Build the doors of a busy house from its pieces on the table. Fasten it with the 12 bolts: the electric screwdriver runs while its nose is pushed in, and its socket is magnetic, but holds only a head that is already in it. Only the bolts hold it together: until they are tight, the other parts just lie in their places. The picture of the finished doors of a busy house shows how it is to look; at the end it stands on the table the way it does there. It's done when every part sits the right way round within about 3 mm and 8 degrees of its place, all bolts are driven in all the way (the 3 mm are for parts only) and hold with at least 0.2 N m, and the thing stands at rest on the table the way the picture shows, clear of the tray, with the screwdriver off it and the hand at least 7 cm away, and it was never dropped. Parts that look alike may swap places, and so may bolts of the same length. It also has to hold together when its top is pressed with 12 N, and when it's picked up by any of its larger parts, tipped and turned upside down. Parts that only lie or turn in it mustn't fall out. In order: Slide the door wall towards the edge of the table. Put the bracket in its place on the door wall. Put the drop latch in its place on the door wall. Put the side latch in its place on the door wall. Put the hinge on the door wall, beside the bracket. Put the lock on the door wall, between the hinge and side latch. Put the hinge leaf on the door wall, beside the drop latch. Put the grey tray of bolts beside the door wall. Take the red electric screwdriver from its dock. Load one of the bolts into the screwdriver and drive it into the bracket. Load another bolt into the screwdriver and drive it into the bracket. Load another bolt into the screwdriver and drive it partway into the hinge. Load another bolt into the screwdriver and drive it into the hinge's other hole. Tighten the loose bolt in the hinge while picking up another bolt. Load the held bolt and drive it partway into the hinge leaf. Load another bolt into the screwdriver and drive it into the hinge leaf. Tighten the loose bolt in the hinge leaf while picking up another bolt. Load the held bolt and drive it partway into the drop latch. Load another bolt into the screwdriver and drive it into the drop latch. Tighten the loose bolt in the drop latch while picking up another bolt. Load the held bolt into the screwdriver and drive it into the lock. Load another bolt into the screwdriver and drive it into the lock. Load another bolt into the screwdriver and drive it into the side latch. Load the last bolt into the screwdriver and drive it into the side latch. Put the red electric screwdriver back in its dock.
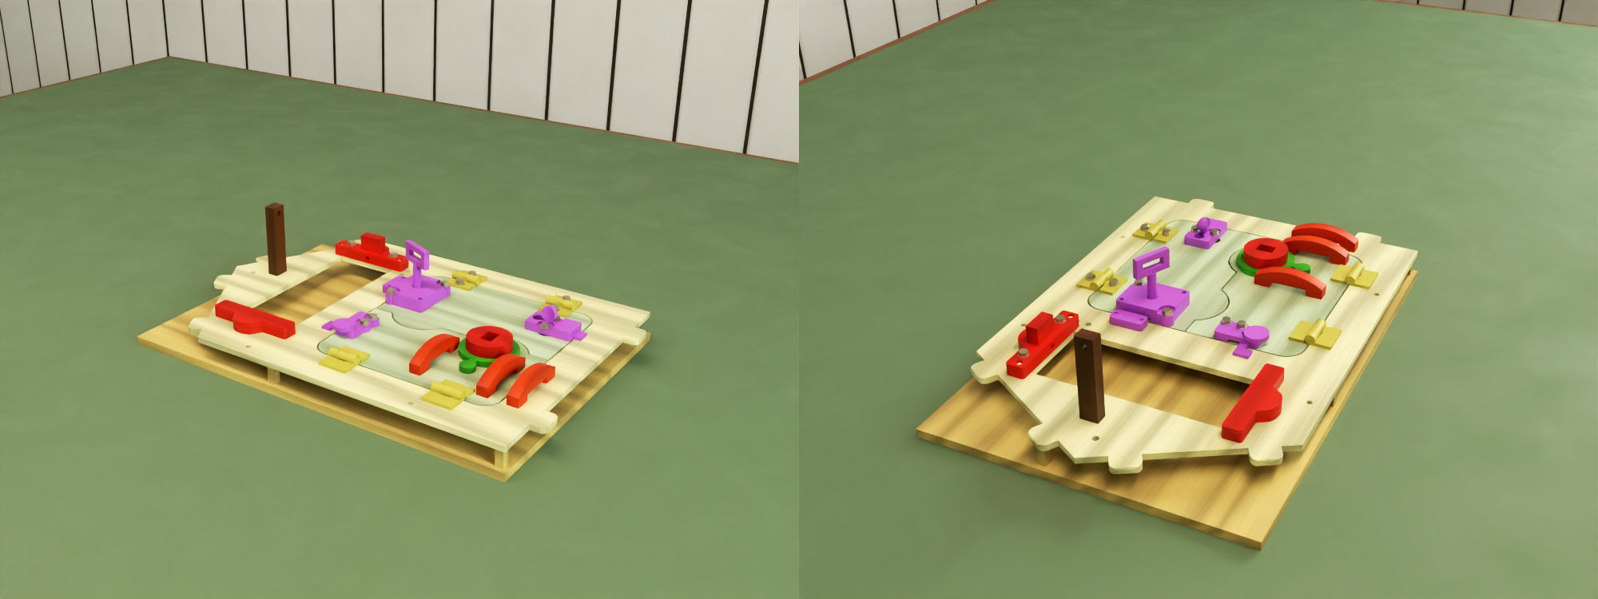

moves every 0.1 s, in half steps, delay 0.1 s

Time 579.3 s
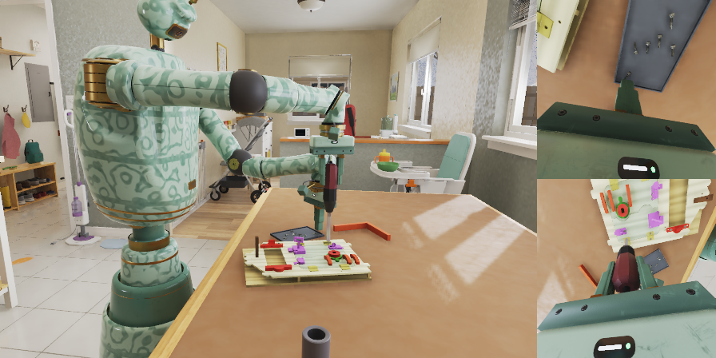C512 R544555487500600498401499489034e489496440 L543601522499600500451500587000e477551553

R500498500
R502498499
R501500502
R501500502
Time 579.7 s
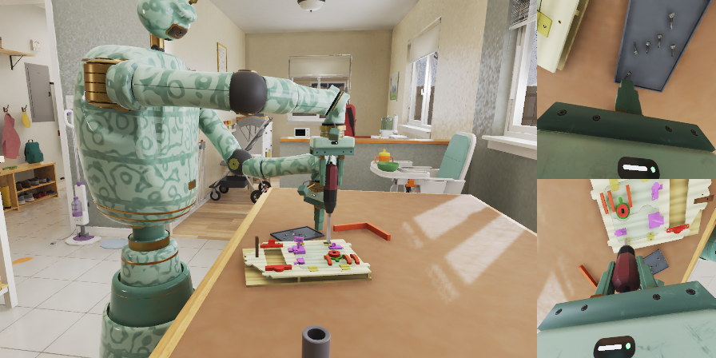C512 R545556487500600498401499489034e489496440 L543601522499600500451500587000e477551553

R499500503
R499500503
hold
R497498499
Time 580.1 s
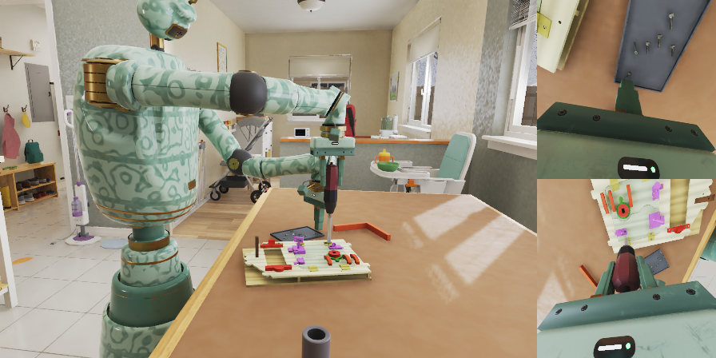C512 R545556487500600498401499489034e489496441 L543601522499600500451500587000e477551553

hold
hold
hold
hold
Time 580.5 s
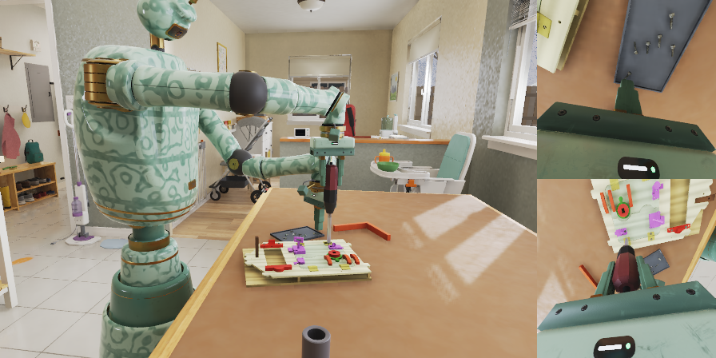C512 R545556487500600498401500489034e489496440 L543601523499600500451500587000e477551553

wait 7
R496498501
R494498502
R496498501
R497498499
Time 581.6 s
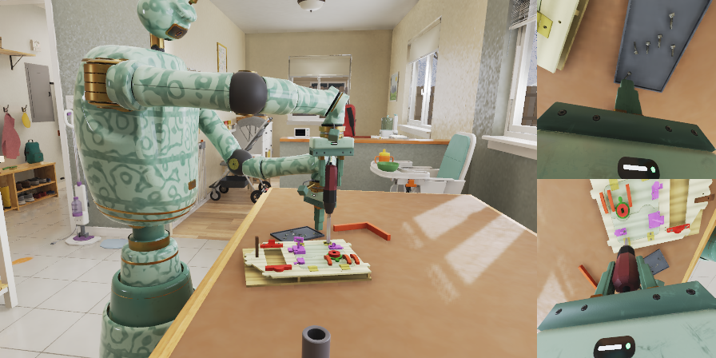C512 R544556487500600498401500489034e489497440 L543601522499600500451500587000e477551553

R499498498
R501498497
hold
R500498500500500500500
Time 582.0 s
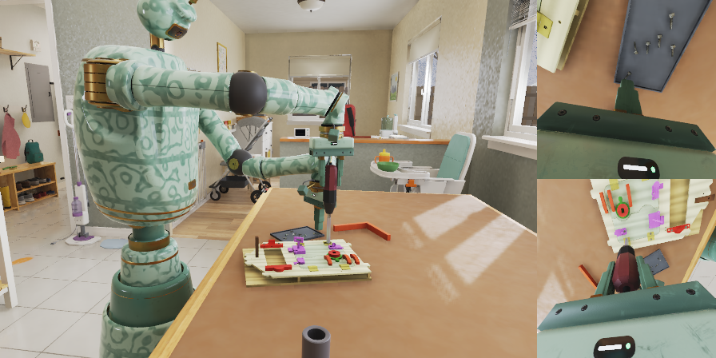C512 R545556487500600499401500489034e489497440 L543601522499600500451500587000e477551553

R501498502
hold
R499498503
R498498504
